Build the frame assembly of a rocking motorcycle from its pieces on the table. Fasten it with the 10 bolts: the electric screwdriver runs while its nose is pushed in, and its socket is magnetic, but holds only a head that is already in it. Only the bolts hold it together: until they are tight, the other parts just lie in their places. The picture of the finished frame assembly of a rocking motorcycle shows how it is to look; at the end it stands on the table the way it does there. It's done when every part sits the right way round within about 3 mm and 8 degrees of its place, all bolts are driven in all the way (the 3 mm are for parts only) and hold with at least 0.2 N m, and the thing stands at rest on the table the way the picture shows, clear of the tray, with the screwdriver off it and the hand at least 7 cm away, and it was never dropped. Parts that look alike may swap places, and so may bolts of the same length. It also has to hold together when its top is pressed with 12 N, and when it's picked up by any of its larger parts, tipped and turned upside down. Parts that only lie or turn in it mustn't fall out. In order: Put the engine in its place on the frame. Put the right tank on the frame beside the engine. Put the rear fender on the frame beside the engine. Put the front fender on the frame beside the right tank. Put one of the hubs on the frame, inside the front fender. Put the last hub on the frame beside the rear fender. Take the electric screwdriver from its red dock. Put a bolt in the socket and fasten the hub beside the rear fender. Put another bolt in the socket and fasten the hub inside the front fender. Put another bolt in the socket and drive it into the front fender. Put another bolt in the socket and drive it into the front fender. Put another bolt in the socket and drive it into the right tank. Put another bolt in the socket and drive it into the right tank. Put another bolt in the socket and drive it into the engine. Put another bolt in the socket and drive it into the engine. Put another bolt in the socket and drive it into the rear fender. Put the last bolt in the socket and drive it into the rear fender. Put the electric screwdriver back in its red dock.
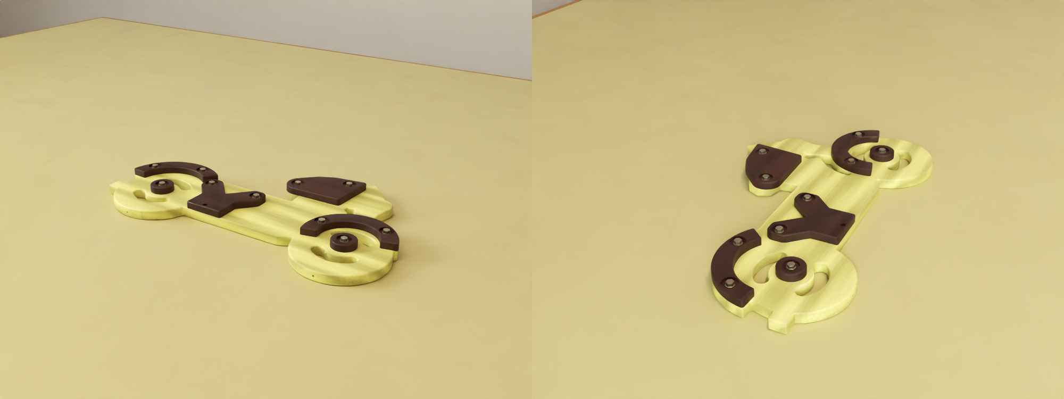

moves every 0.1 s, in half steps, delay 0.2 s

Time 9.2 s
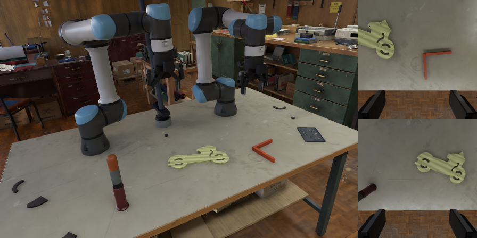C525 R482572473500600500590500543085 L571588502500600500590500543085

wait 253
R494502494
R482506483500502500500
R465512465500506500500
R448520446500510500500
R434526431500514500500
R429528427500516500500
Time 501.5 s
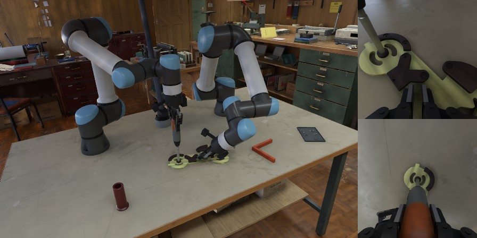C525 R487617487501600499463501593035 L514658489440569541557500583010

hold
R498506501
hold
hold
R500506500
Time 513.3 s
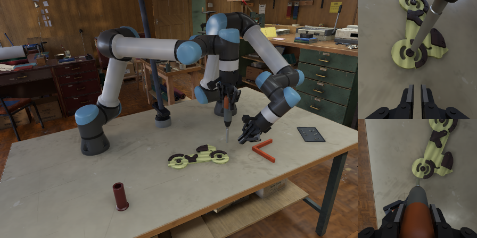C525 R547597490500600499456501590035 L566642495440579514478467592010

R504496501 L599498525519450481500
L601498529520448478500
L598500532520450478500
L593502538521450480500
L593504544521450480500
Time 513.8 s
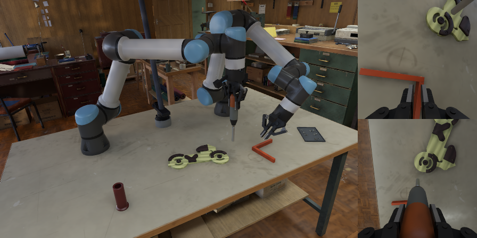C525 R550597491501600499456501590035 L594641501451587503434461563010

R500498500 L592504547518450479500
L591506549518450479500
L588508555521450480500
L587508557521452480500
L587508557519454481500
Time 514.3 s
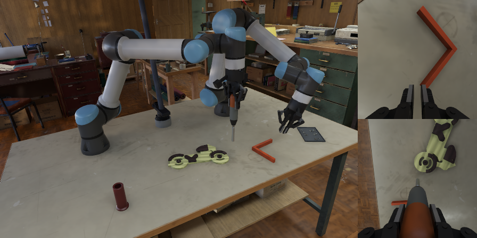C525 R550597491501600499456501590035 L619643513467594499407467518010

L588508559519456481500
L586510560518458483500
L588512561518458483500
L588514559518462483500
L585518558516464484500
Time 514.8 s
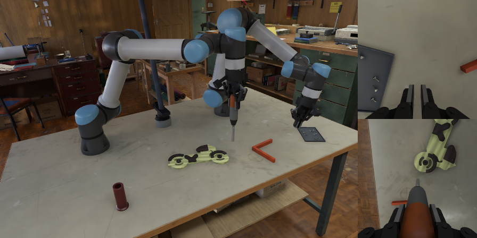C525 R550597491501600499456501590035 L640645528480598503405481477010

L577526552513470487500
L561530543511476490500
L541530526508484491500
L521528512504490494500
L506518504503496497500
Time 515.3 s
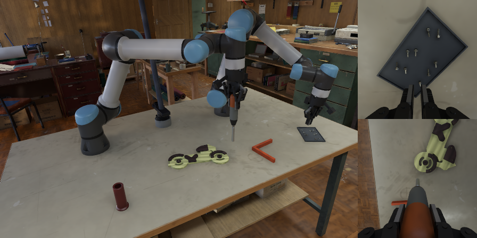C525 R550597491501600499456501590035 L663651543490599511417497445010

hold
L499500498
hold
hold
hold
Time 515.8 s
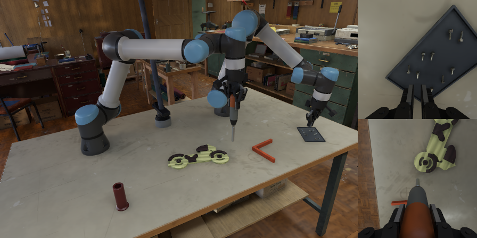C525 R550597491501600499456501590035 L664654544491599513418500443010

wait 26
L500502500
L501508502
L501512502500502500500
L500512500
L500510500500502500500
L500512500502502499500
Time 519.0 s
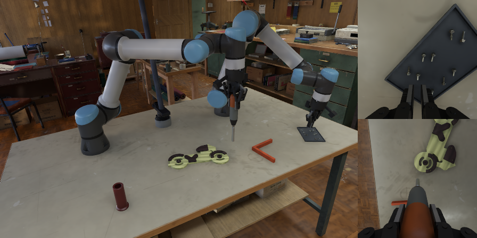C525 R550597491501600499456501590035 L664656544491599513418500443010

L500512500
L498512501
L501510502
L500510500
L498508501
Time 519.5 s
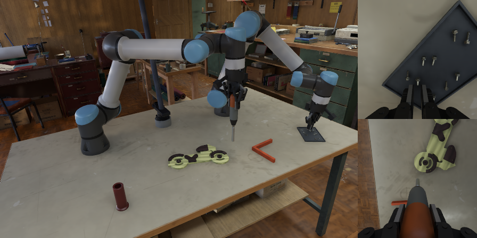C525 R550597491501600499456501590035 L664659544492599514417501444010

L498506501
L500504500
L500504500
L500506500
hold
L500500500500500500497
L500500500500500500508
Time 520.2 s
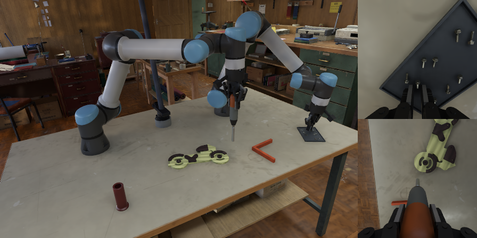C525 R550597491501600499456501590035 L664660544492599513417501444010

hold
L500500500500500500490
L500500500500500500514
hold
hold
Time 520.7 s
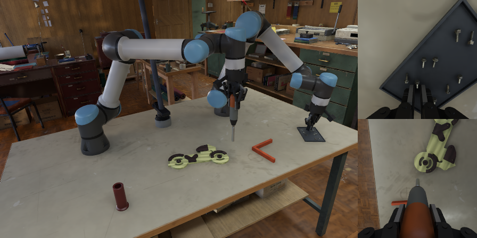C525 R550597491501600499456501590035 L664660544492599513417501444002

L500500500500500500488
hold
hold
hold
hold
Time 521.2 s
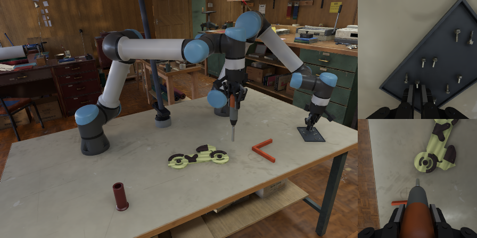C525 R550597491501600499456501590035 L664660544492599513417500444009

hold
hold
hold
L500500500500500500491
hold
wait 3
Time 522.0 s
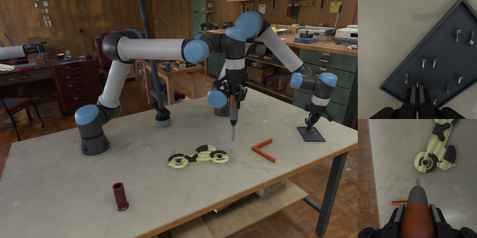C525 R550597491501600499456501590035 L664660544492599513417500444002

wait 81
L500498500
L500484500498502501500
L497466497494506502500
L478446486487514506500
L458434476481524513500
L437444464475532515500
L421464455472536518500
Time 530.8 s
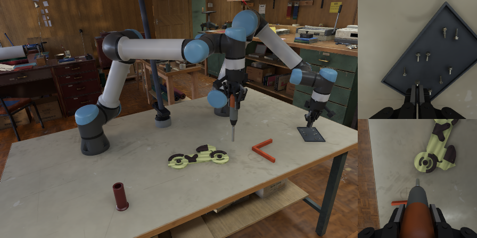C525 R550597491501600499456501590035 L661652542490599508413495451002

L413482449468540519500
L411492448465542522500
L411500448463544523500
L415502449463544523500
L415504449463544523500
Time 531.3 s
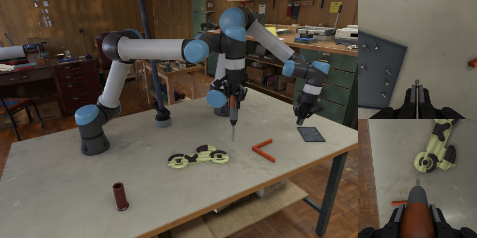C525 R550597491501600499456501590035 L639645530472595488405471489002

L416506451463546523500
L414506451462548524500
L414504451462548524500
L416504452462546524500
L416504452462546524500
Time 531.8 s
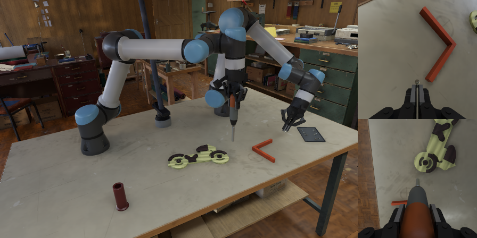C525 R550597491501600499456501590035 L616646517446581476419458541002

L414504453462546524500
L415504455463546523500
L415504455463546523500
L412504454463544523500
L411504454465542522500
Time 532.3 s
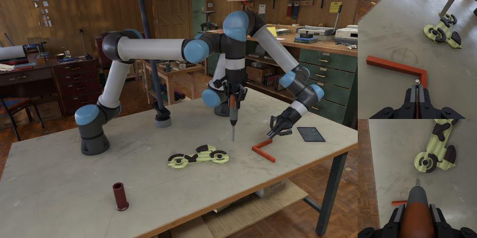C525 R550597491501600499456501590035 L595646506424562480450464579002

L411504456467540520500
L410506459470538519500
L406506460472536518500
L415504474476530517500
L427504485483522512500
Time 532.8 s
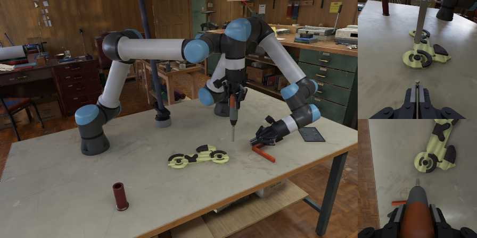C525 R550597491501600499456501590035 L571647494410542497490487599002

L449502494490512508500
L468502500
L485500501
hold
hold
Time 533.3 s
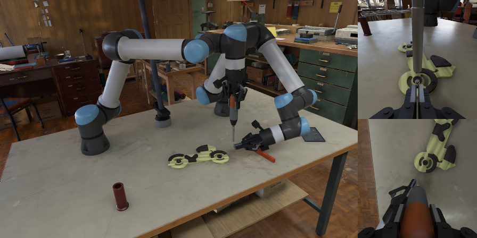C525 R550597491501600499456501590035 L554648490406534508508500600002

hold
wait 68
R500500500
R500506500
R502510499
R502512499
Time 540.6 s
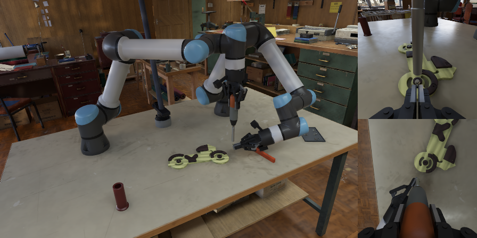C525 R550597491501600499456501590035 L554648490406534508508500600002

R500508500
R500506500
R500504500500512500500
R500504500500534500500
R500500500500548500500
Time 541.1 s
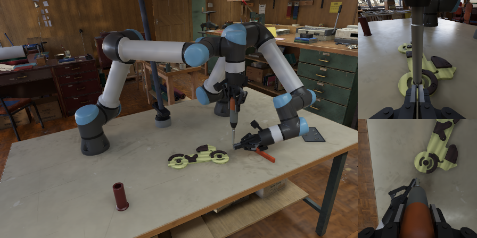C525 R550600490501600499457501590035 L554648490406534508508500600002

R500498500500550500500
R499498498500550500500
R499500498500550500500
R501498497500550500500
R502498499498548501500
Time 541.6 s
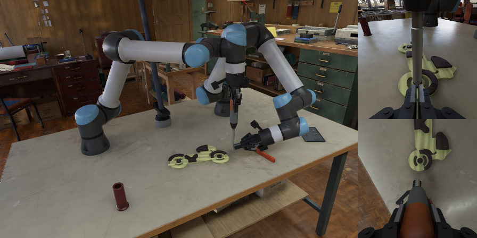C525 R550601490500600500504500600035 L554648490406534508508500600002

R500498500498550501500
R500498500500550500500
R499498498500550500500
R500498500500550500500
R500498500498550501500
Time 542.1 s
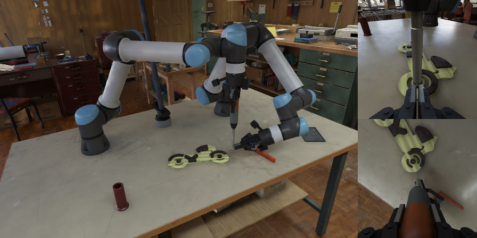C525 R550601490500600500545500589035 L554648490406534508508500600002

R502498499500548500500
R501500497500530500500
R499500498500500500500
R500500500498488501500
R500500500
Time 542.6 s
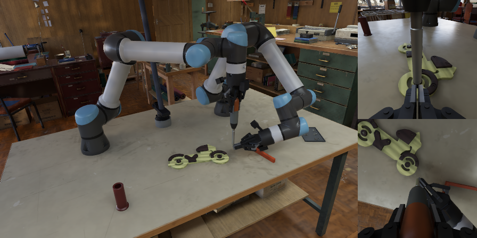C525 R551601490499600500574500568035 L554648490406534508508500600002

R500502500
hold
L501498502500500500500
hold
hold
hold
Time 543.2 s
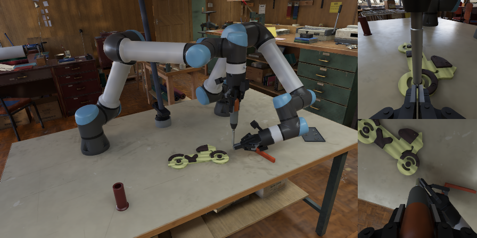C525 R551601490499600500570501571035 L554648490406535507508500600002

hold
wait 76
L500500500500500500514
L500500500500500500504
hold
hold
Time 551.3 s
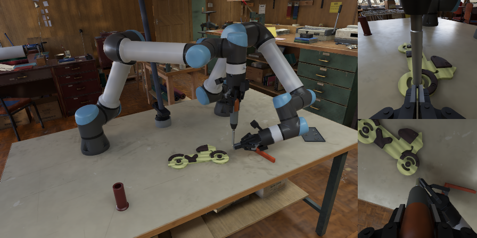C525 R550601490499600500570501571035 L554648490406534507508500600021

R500496500499500498500
hold
hold
hold
R496498501 L504500499
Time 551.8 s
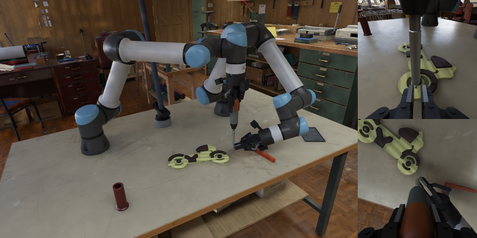C525 R551601490500600499570501571035 L554648490406534507508500600010

R484500501 L519500500
R467504503 L521502506501494496500
R448522503 L489508525504480488500
R441538505 L453512543506466479500
R447544505 L436514549507456472500
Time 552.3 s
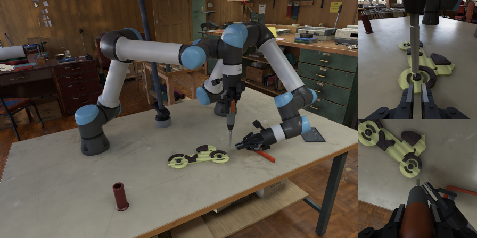C525 R544604491500600499570501571035 L555649492407538502502498600010

R461538505 L436510547509452470500
R480526503 L437510545507450470500
R492516503500500500500 L435512545507450470500
L433514544507454472500
L441516539505462477500
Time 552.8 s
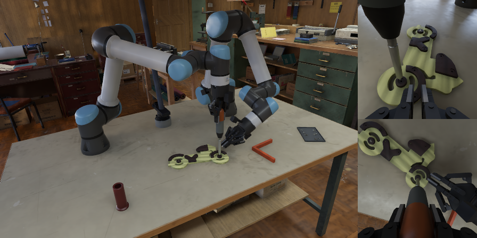C525 R535613492500600499570501571035 L539653504426561471460496592010

L463522527502474487500
L482526515500486494500
L493524504
L498516501
L500512500
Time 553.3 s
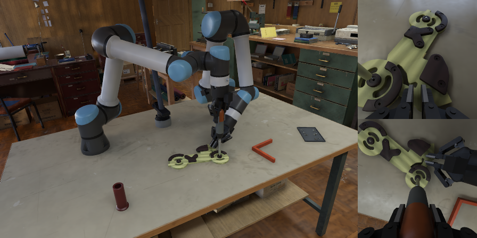C525 R535613492500600499570501571035 L530658511442570459442500581010

hold
hold
hold
hold
hold
hold
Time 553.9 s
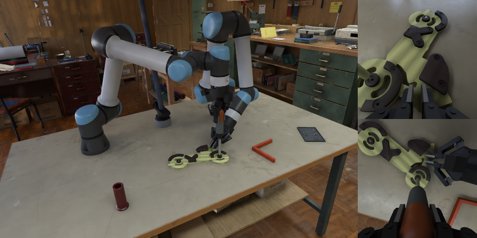C525 R535613492500600499570501571035 L530658510441569458442500581010

hold
hold
hold
hold
hold
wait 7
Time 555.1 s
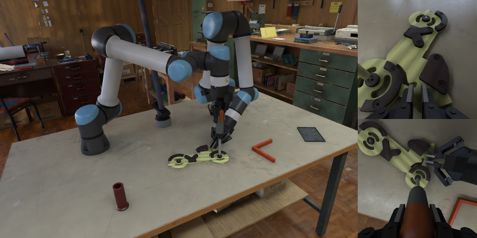C525 R535613492500600499570501571035 L530658510441569458442500581010

hold
hold
hold
hold
hold
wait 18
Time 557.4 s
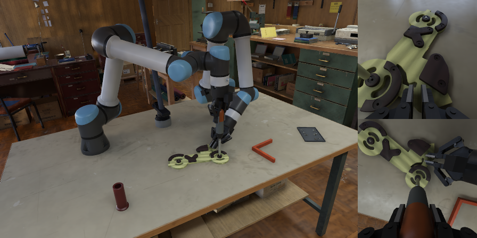C525 R535613492500600499570501571035 L530658510441569458442500581010

hold
hold
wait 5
R500500500
R500504500
R500506500
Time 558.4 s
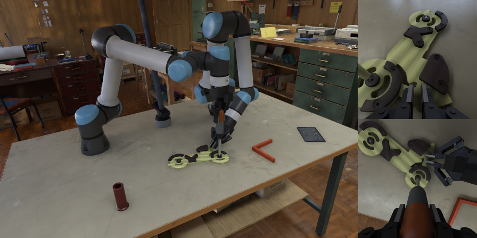C525 R535613492500600499570501571035 L530658510441569458442500581010

R500506500
R501506502
hold
hold
hold
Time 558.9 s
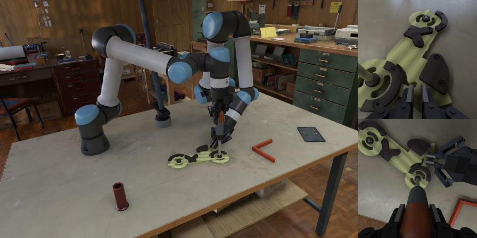C525 R535615492500600499570501571035 L530658510441569458442500581010

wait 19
R500500500
R500502500
R500504500
hold
R500500500
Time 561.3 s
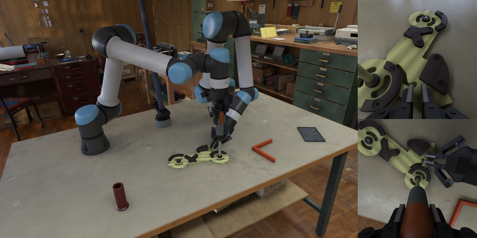C525 R535616492500600499570501571035 L530658510441569458442500581010

R501500502
R499502503
hold
R497502499
hold
R499502498
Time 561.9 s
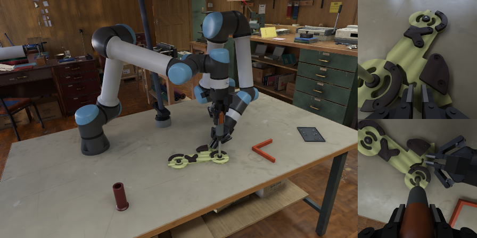C525 R535616492500600499570501571035 L530658510441569458442500581010

R501504497
R500506500
R500508500
hold
R500508500
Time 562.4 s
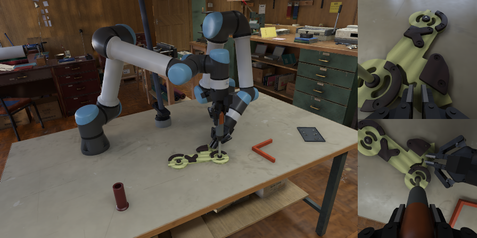C525 R535616492500600500570500571035 L530658510441569458442500581010

hold
hold
hold
hold
hold
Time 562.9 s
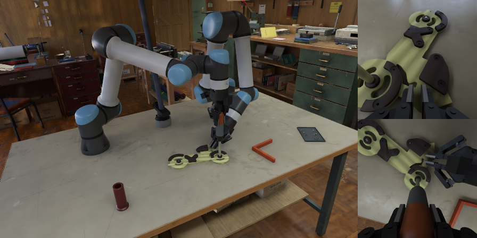C525 R535617492501600499570500571035 L530658510441569458442500581010

hold
R501508502
hold
hold
hold
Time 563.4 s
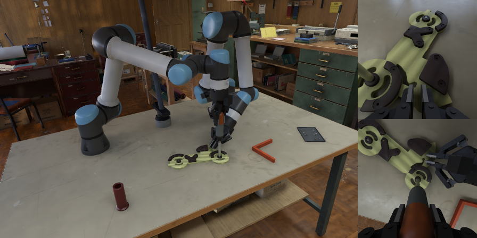C525 R535617492500600498570501571035 L530658510441569458442500581010

hold
hold
hold
hold
hold
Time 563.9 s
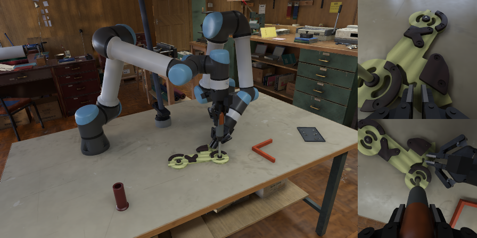C525 R535617492500600498570501571035 L530658510441569458442500581010

R501508502
hold
R500508500
hold
R500508500
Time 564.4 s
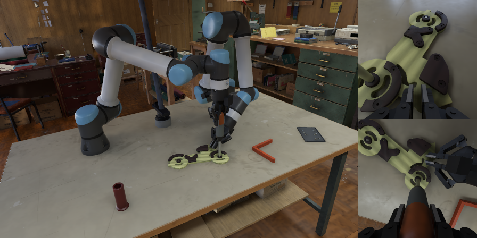C525 R535617492500600499570501571035 L530658510441569458442500581010

hold
R500508500
hold
R500508500
hold
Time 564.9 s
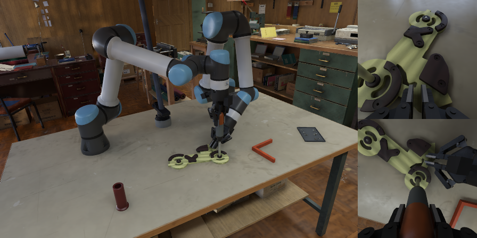C525 R535617492500600499570501571035 L530658510441569458442500581010

hold
R500508500
hold
hold
R500508500
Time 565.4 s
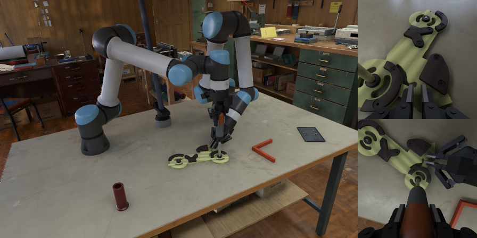C525 R535617492500600499570501571035 L530658510441569458442500581010

hold
hold
hold
hold
hold
